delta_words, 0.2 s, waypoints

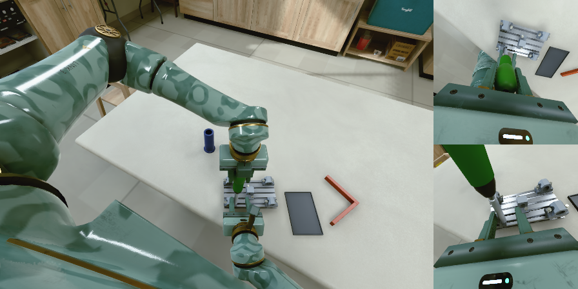R 73 658 278, 0 46 89, 100 0 0, 39. L 62 519 288, 0 100 0, 100 0 0, 36. Base. Camera 719, 0 79 61, 100 0 0

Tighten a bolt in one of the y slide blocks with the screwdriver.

R right 1 down 2 tipaway 0 L down 4 tipaway 0 close 10 B500501500
